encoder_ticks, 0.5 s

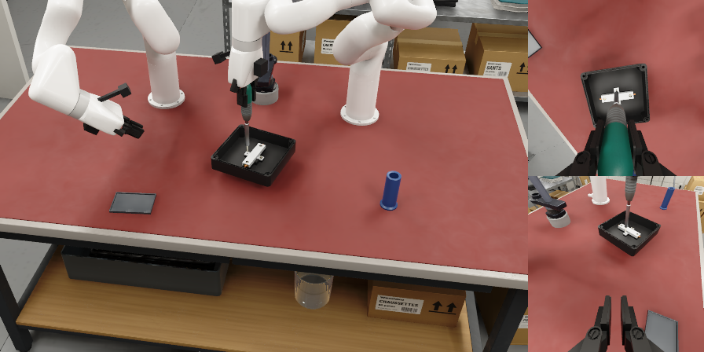R joints -60 25 51 113 22 81 -132, 474 -289 933, -33 70 -64, 90 43 0, 12. L joints -43 38 105 117 -38 76 -42, 378 8 1008, 0 -3 -100, -90 44 -1, 30. Camera 1718 254 1869, -76 -11 -64, -15 99 0
1369,2333,2623,3335,2300,2970,550,12,1555,2484,3240,3377,1621,2916,1574,30

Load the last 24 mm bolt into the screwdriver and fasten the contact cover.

1369,2333,2623,3335,2300,2970,550,12,1560,2484,3232,3380,1619,2910,1575,0
